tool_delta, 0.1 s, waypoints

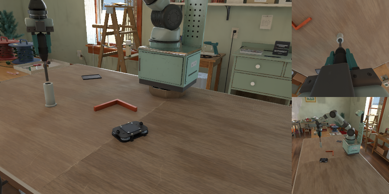R -414 167 913, -1 100 1, -88 0 -48, 35. Camera 414, 1 37 93, 100 -3 0

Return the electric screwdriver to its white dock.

R499499553500499500490
